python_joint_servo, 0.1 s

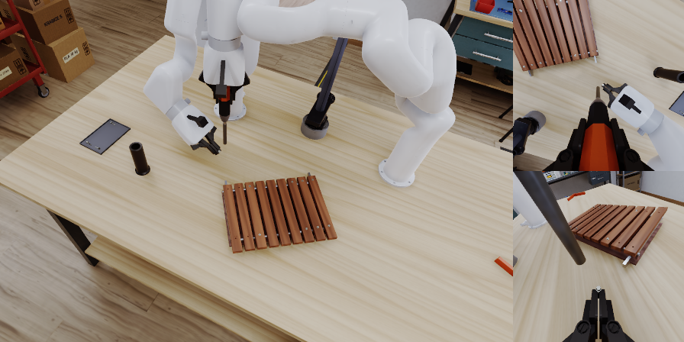R joints -37 -1 14 162 64 66 -145, 322 -253 75, 10 85 -53, 95 -24 -21, 2. L joints 39 31 39 67 -18 88 -82, 323 -212 311, -1 0 -100, 41 -91 0, 30. Camera 958 134 887, -59 -21 -78, -42 90 8
right.servo_j([-0.649, -0.022, 0.249, 2.820, 1.114, 1.148, -2.531])
right.gripper.move(0.002)
left.servo_j([0.679, 0.544, 0.672, 1.169, -0.316, 1.528, -1.433])
left.gripper.move(0.030)

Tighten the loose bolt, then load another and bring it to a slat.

right.servo_j([-0.756, 0.226, 0.176, 2.718, 1.049, 1.330, -2.885])
right.gripper.move(0.000)
left.servo_j([0.681, 0.551, 0.671, 1.183, -0.318, 1.504, -1.429])
left.gripper.move(0.000)
